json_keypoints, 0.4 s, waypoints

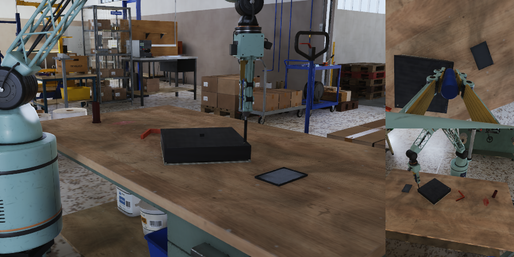R 206 -782 210, 1 -1 -100, -96 -27 0, 31. Base. Camera -1141 -808 419, 96 15 -22, 16 -99 0
{"arm": {"points": [205.4, -781.4, 329.9, 230.5, -775.1, 210.0, 181.7, -789.1, 209.8]}, "base": [0.0, 0.0, 0.000]}

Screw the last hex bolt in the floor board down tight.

{"arm": {"points": [205.7, -782.3, 325.3, 215.9, -780.1, 205.4, 196.7, -785.6, 205.3]}}
